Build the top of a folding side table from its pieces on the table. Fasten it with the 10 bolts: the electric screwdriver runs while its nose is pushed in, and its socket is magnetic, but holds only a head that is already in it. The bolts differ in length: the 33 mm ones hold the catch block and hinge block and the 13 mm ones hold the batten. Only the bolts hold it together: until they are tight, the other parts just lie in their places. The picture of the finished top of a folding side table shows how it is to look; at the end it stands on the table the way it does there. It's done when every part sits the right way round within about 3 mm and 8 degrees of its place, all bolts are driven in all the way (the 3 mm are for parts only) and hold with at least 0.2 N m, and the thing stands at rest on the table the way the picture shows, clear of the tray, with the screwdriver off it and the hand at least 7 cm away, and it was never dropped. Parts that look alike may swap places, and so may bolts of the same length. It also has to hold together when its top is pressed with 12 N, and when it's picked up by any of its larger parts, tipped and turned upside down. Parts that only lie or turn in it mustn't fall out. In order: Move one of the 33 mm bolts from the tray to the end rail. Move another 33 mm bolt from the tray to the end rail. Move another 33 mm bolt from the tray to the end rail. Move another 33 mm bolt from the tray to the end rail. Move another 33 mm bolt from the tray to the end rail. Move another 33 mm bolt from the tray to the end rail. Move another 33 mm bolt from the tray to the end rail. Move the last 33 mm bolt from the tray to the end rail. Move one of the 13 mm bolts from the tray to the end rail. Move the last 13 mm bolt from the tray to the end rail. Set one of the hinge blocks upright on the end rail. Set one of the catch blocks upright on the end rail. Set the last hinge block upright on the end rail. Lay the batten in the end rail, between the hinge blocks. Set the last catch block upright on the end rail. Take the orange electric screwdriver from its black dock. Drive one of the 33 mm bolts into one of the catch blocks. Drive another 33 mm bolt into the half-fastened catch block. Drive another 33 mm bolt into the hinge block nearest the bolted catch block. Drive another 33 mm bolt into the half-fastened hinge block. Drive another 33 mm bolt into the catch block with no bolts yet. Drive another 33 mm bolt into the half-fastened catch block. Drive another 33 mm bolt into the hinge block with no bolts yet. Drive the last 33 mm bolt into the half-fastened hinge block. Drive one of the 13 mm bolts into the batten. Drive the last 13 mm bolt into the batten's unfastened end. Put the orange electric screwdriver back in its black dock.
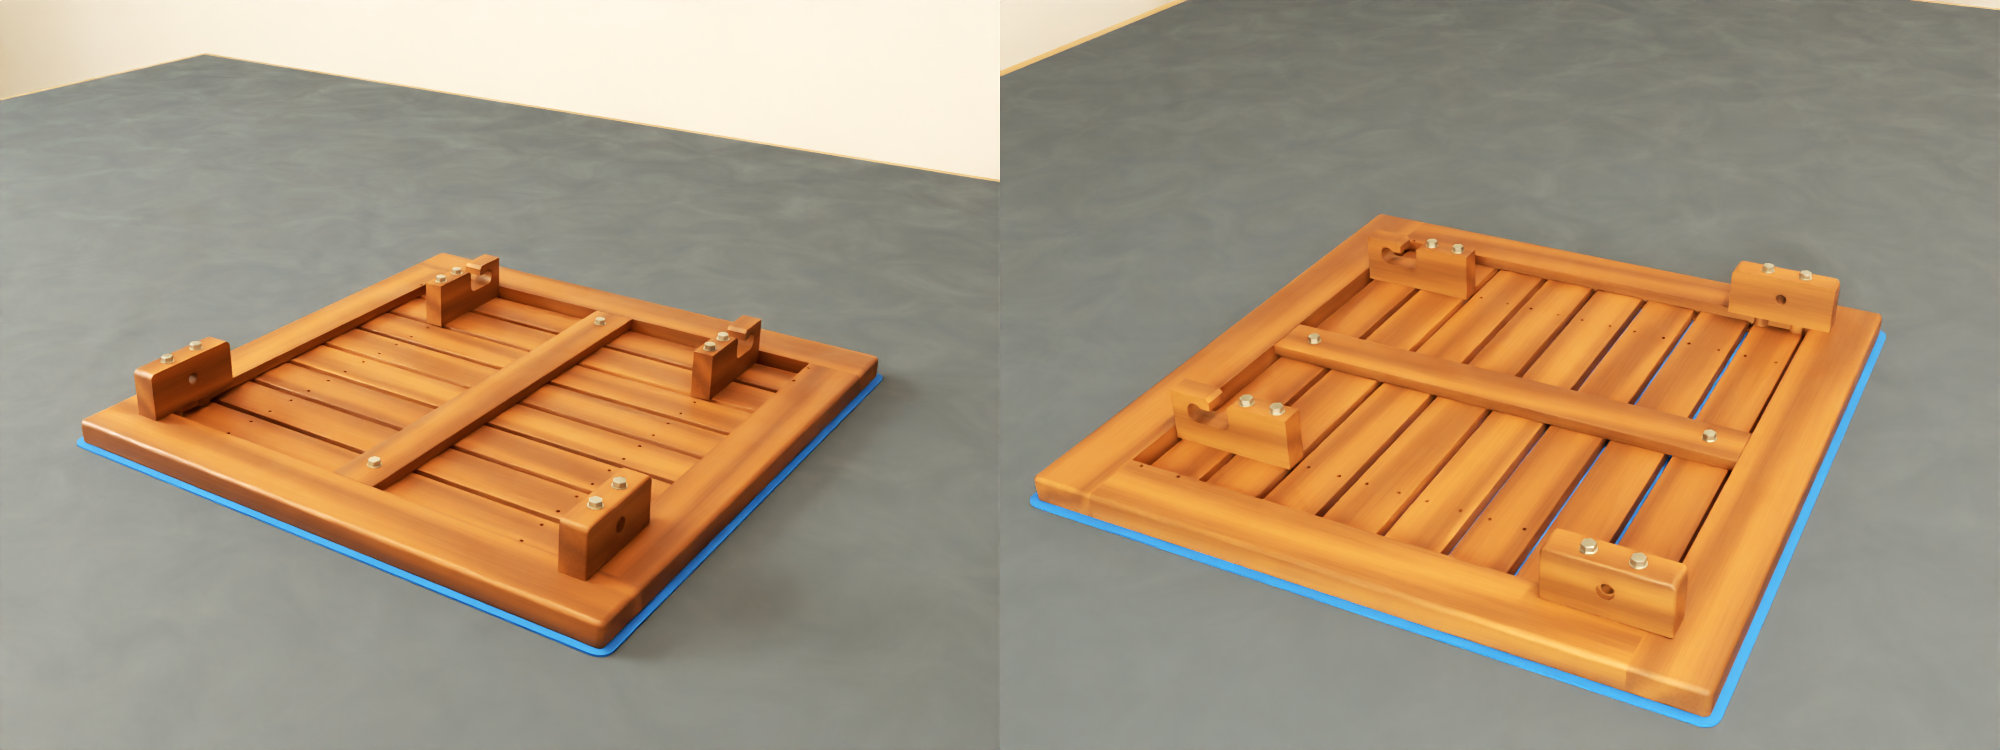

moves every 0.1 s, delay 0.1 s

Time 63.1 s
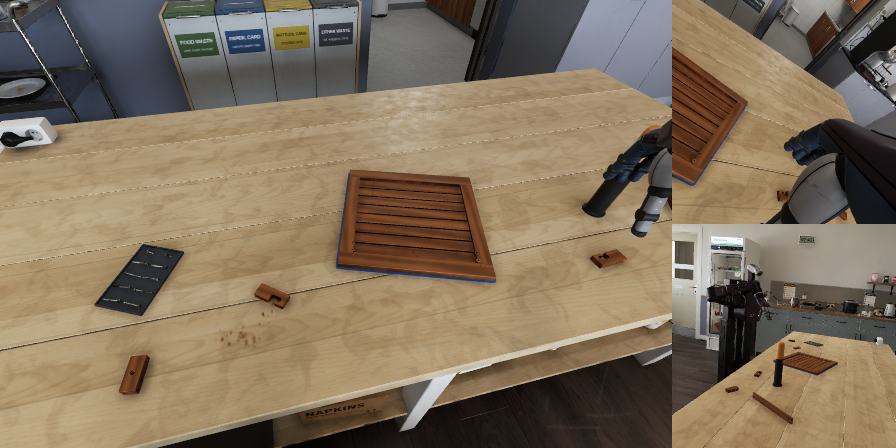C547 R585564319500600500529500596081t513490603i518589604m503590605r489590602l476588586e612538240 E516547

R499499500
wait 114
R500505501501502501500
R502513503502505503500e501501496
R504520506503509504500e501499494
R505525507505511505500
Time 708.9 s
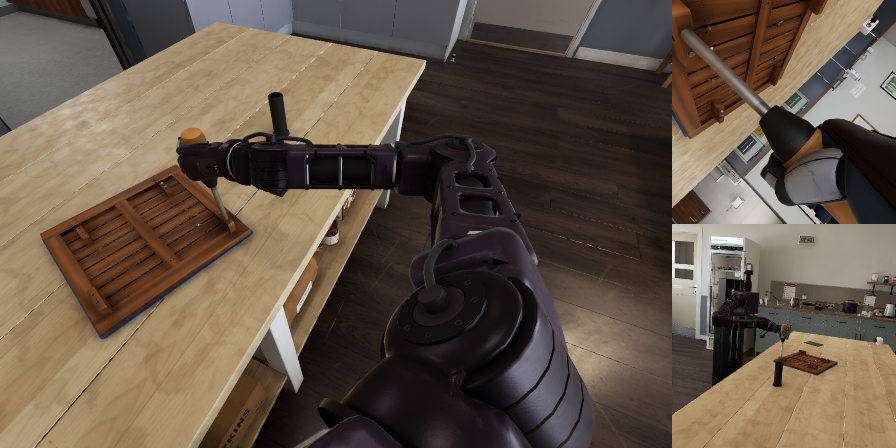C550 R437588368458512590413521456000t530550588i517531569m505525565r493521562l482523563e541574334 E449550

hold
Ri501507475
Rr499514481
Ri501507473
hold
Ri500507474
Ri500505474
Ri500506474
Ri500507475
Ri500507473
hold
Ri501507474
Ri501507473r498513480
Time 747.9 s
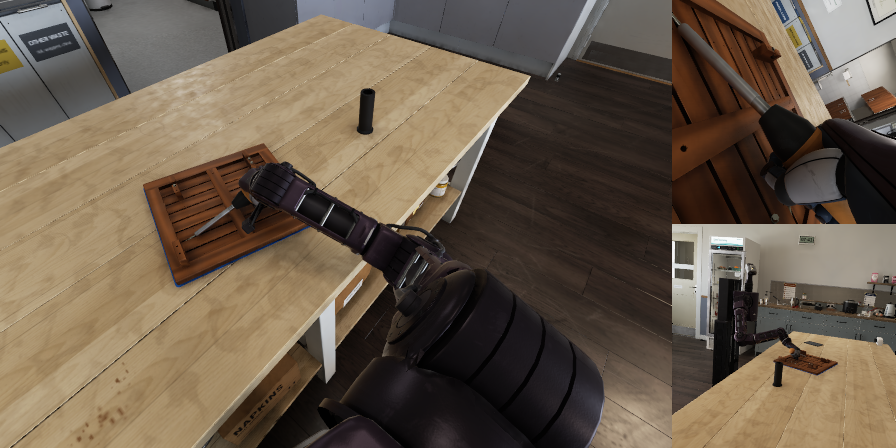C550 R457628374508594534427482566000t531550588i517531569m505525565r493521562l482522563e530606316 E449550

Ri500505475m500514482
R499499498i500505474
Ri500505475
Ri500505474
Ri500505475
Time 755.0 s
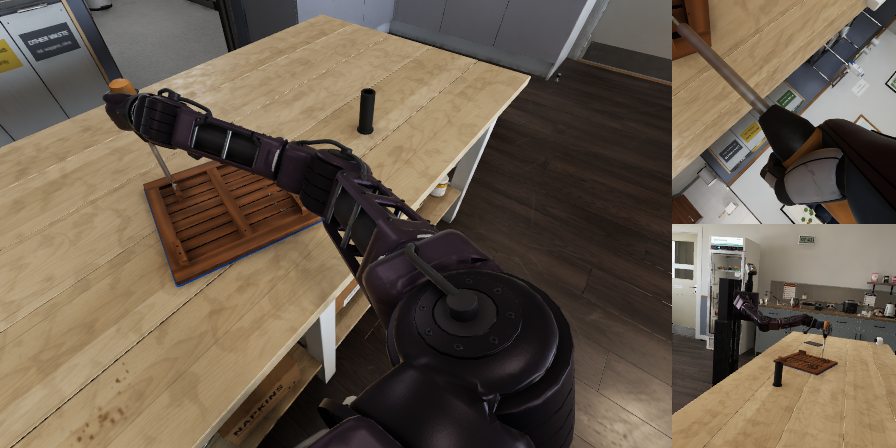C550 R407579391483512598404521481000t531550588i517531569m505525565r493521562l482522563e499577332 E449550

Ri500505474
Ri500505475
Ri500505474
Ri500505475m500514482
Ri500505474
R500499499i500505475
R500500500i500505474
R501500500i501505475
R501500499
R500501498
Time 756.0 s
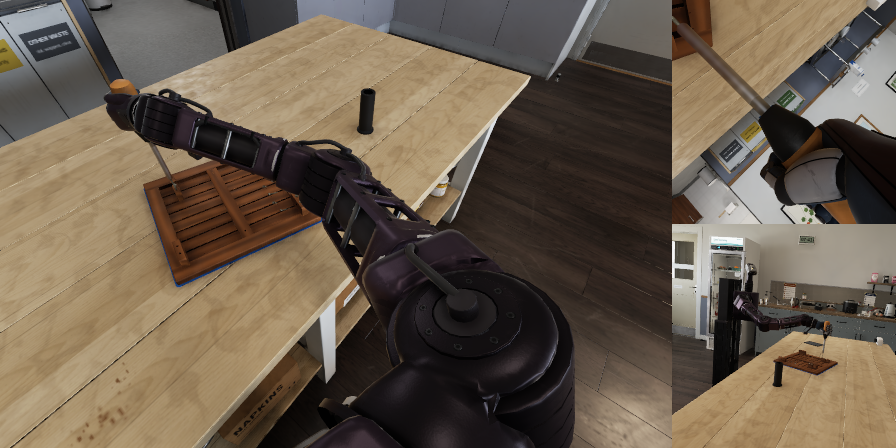C550 R408580392483512598404521481000t531550588i517531569m505525565r493521562l482522563e499577332 E449550

R500501498t497510494i500505474
Ri500505475
Ri500505474
Ri500505475
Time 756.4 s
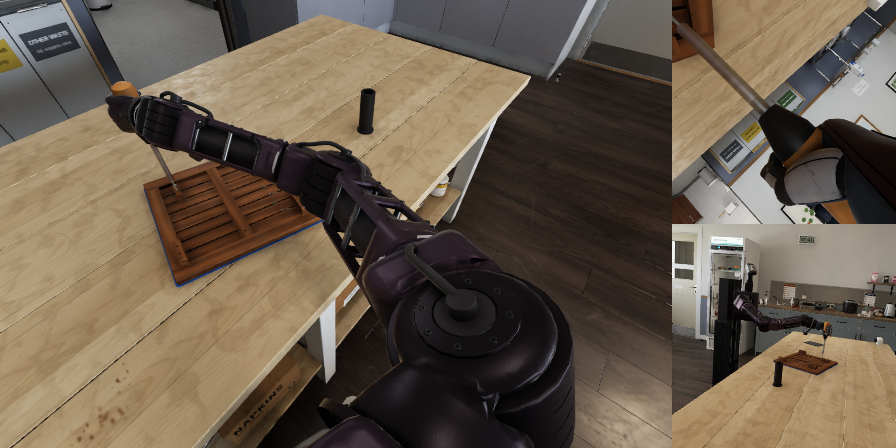C550 R408580392483512598404521481000t531550588i517531569m505525565r493521562l482522563e499578332 E449550

Ri500505474
Ri500505475
Ri500505474
Ri500505475
Ri500505474
Ri500505475
Ri500505474
R500500498i500505475r498513481
R500502498i500505474
R500504498i500505475
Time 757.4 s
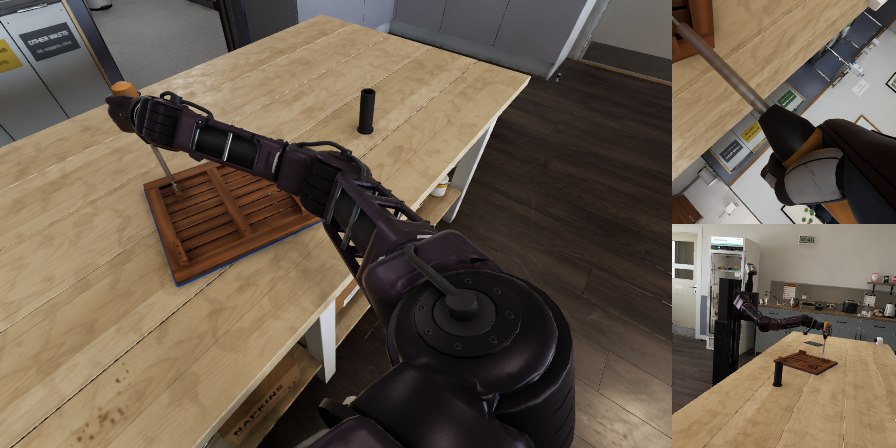C550 R407581392483512598404521481000t530551587i517531569m505525565r493521562l482522563e499578332 E449550

R501504498i500505474
R501504498i500505475
R500504498t498510495i500505474
R500504498i500505475
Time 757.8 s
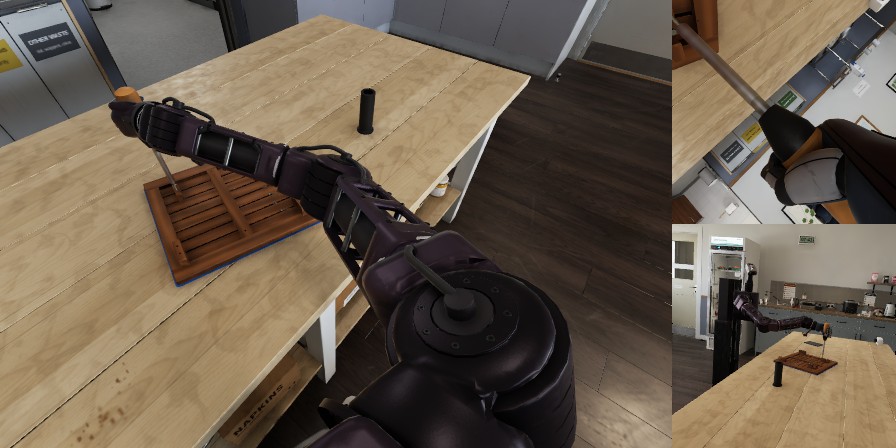C550 R408583392483512598404521480000t530551587i517531569m505525565r493521562l482522563e499579331 E449550

R500504498i500505474
R500503499i500505475l499510474
R500503499i500505474
R500502498i500505475
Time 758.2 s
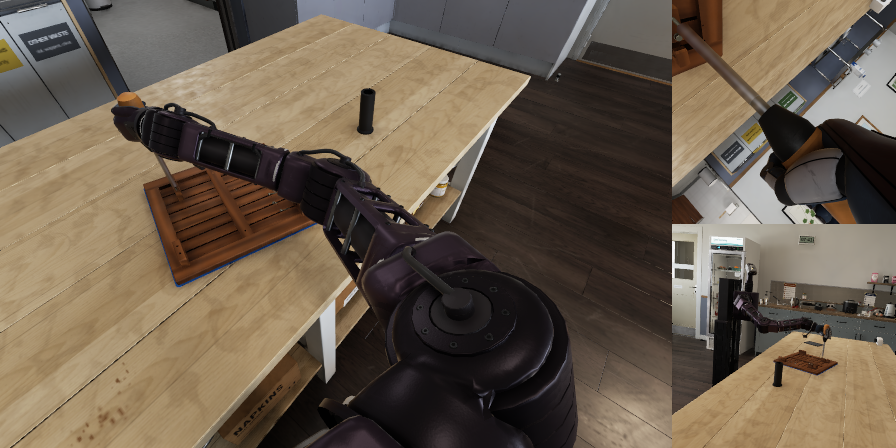C550 R407585392483512598404521481000t531550588i517531569m505525565r493521562l482522563e499580331 E449550

R500501498i500505474
R500500498i500505475
Ri500505474
Ri500505475
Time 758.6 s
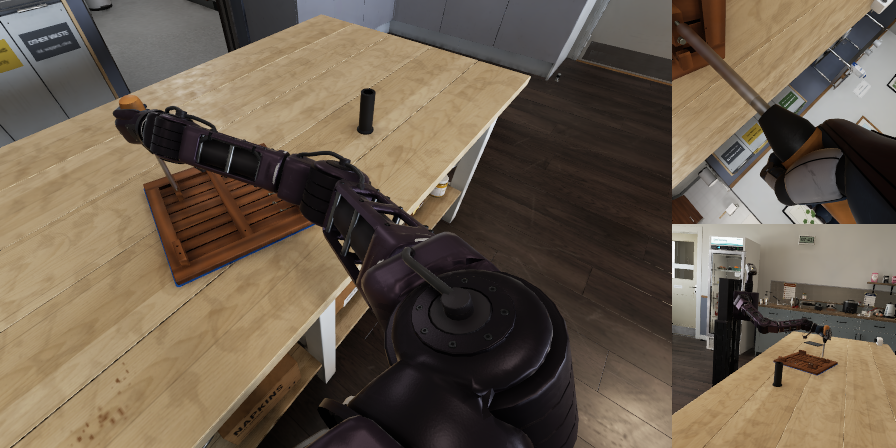C550 R407587392483512598404521481000t531550588i517531569m505525565r493521562l482522563e498581331 E449550

Ri500505474
Ri500505475
Rt498511493i500505474
Ri500505475
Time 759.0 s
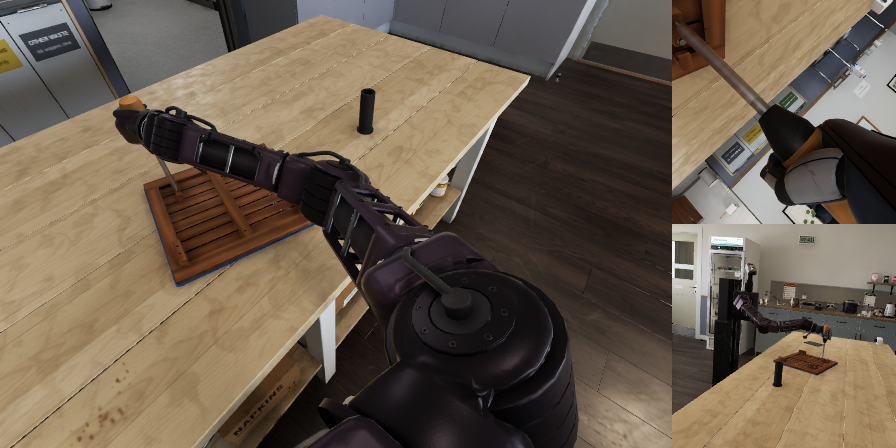C550 R407587392483512598404521480000t531550588i517531569m505525565r493521562l482522563e498581331 E449550

Ri500505474
Ri501505475l500510473
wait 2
Rt498510494i500505474
R501501498i500505475
R501503498i500505474
Ri500505475
R500504499i500505474
Ri500505475
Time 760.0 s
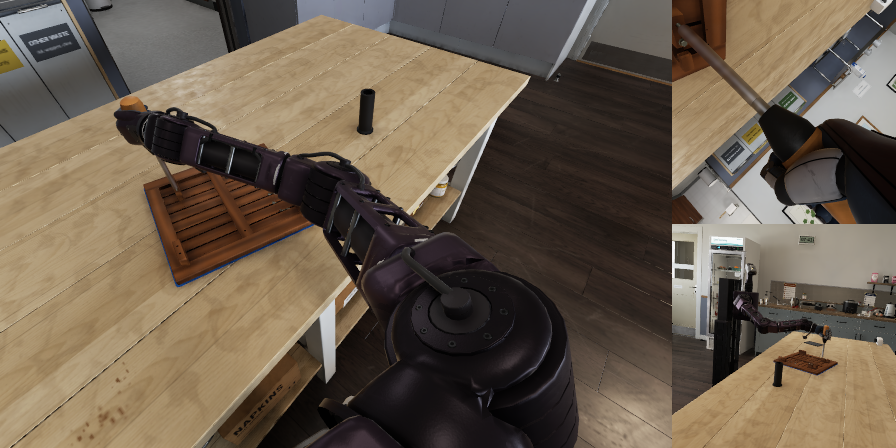C550 R407587392483512598404521480000t531550587i517531569m505525565r493521562l482522563e498581331 E449550

R500504498i500505474
Ri500505475
R500504499i500505474
R500505499i500505475
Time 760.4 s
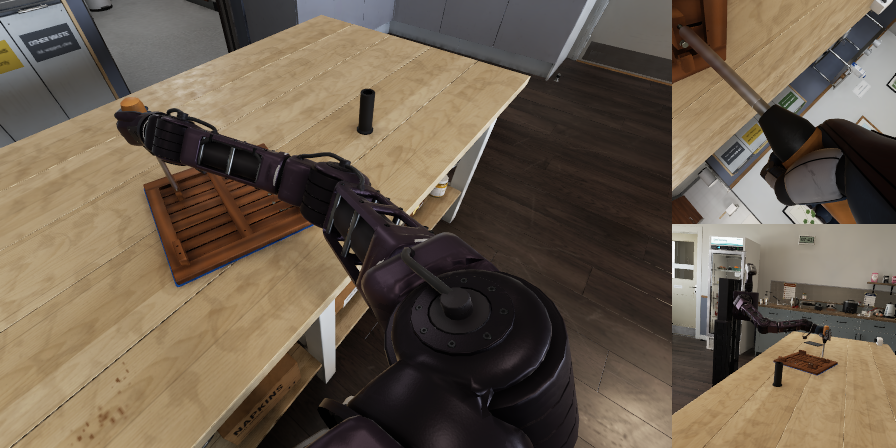C550 R407587392483512598404521480000t531550587i517531569m505525565r493521562l482522563e498582331 E449550

Ri500505474r499514481
Ri500505475
Ri500505474
R500505498i500505475
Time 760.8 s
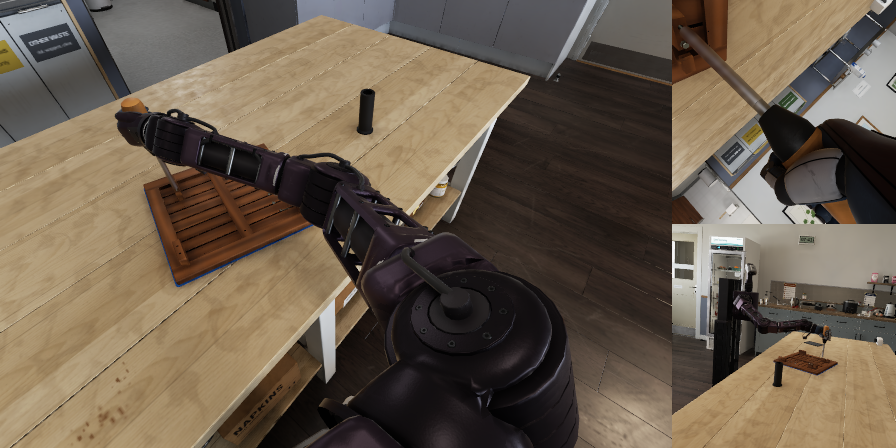C550 R407588392483512598404521480000t531550587i517531569m505525565r493521562l482522563e498582331 E449550

Ri500505474
Ri500505475
R500505499i500505474
Ri500505475
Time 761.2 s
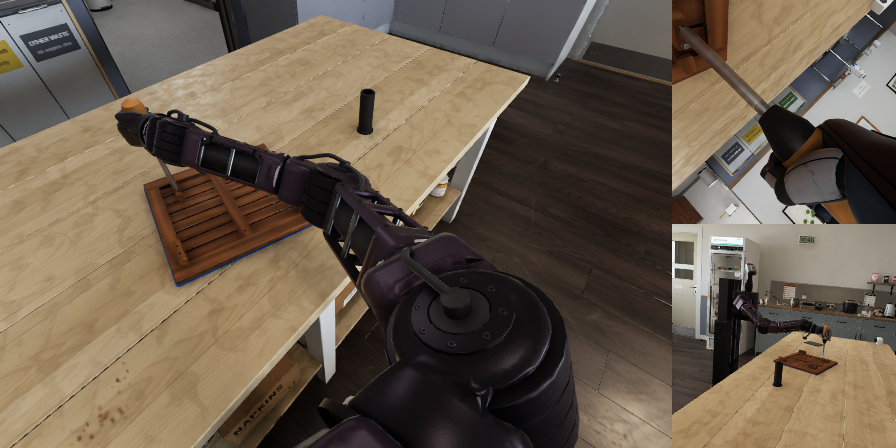C550 R407588392483512598404521480000t531550587i517531569m505525565r493521562l482522563e498582331 E449550

Ri500505474
R500505499i500505475
Ri500505474
R500505498i500505475
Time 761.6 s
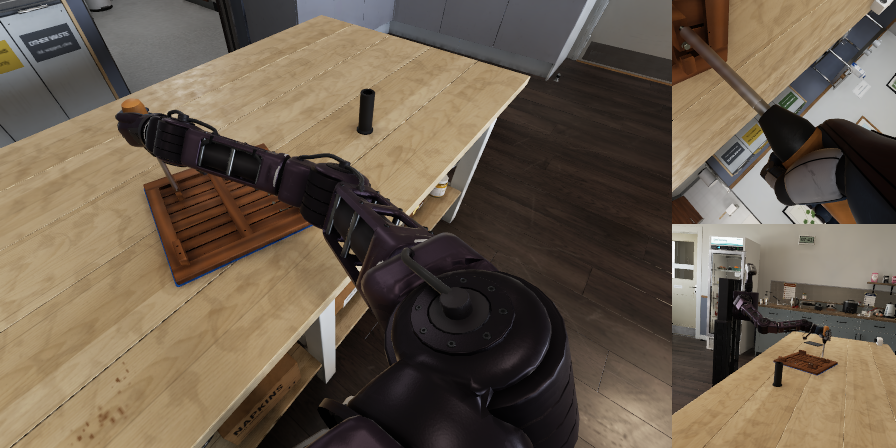C550 R407588392483512598404521480000t531550587i517531569m505525565r493521562l482522563e498582331 E449550

Ri500505474
R500506499i501505475
Ri501505474
Ri500505475
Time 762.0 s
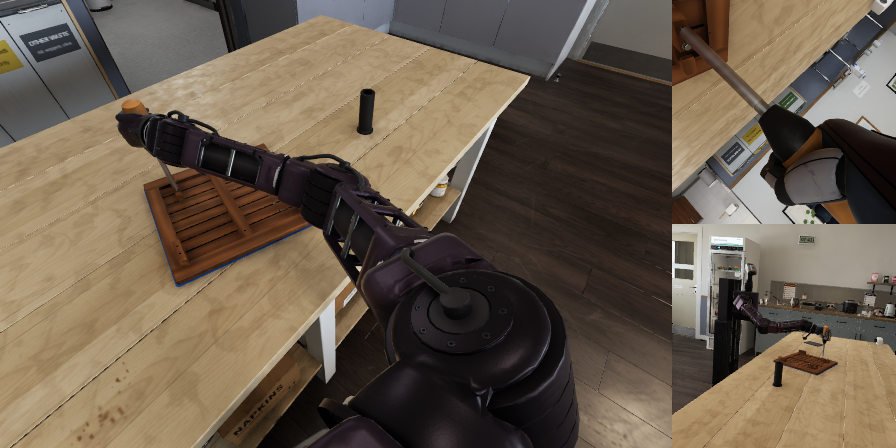C550 R407588392482512598404521480000t531550587i517531569m505525565r493521562l482522563e498582330 E449550

Ri500505474
Ri500505475
Ri500505474r498513481
Ri500505475
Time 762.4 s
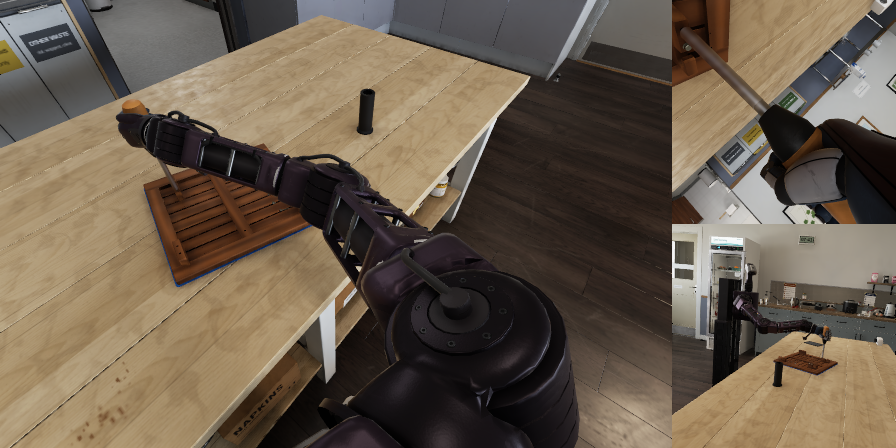C550 R407589392483512598404521480000t531550587i517531569m505525565r493521562l482522563e498582331 E449550

R500505498i500505474
Ri500505475
R500506499i500505474
Ri500505475
